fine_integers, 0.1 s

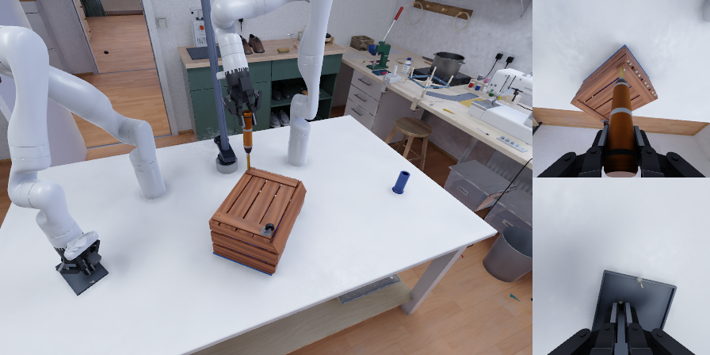R 378 -541 28, 1 0 -100, 69 -72 0, 8. L 250 24 377, 48 6 -87, -14 99 0, 31. Camera 1016 -216 807, -71 29 -64, 36 93 3
37764,-54139,2821,29132,11698,85,793,25039,2435,37734,-1812,26261,422,3058

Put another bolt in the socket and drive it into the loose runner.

37764,-54139,2721,29137,11696,94,290,25017,2477,37431,-1799,26330,487,107
